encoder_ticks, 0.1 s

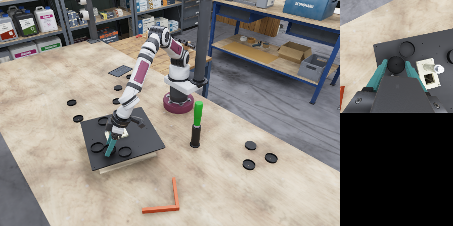R joints -24 46 81 -45 53 66, 517 137 116, 33 -25 -91, -58 -81 1, 51. Camera 798 796 810, -54 -58 -61, -74 67 1
1770,2566,2968,1537,2648,2803,51

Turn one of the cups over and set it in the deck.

1769,2573,2965,1536,2644,2808,47
